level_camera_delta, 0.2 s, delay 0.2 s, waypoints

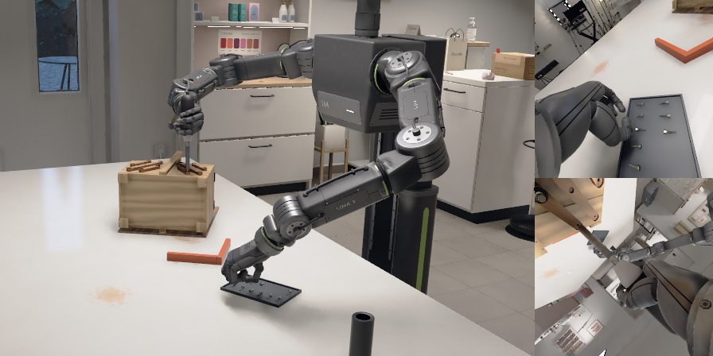R -208 336 1692, -40 15 -90, 90 22 -37, 0, tips 14 41 101, 18 46 104, 4 30 99, -11 39 103, -23 39 91. L -31 597 1357, 0 97 23, 100 0 1, 3, tips 15 -28 90, 15 -51 91, 6 -37 62, -9 -34 55, -18 -33 50. Base. Camera 622, 1 26 97, 100 -4 0

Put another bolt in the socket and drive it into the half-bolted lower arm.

R500498500500501499500t505516492i499483491m500499499r500500500l501498499 L500500500500500500501t500500500i500500500m500500499r500500500l500500499 B500500500
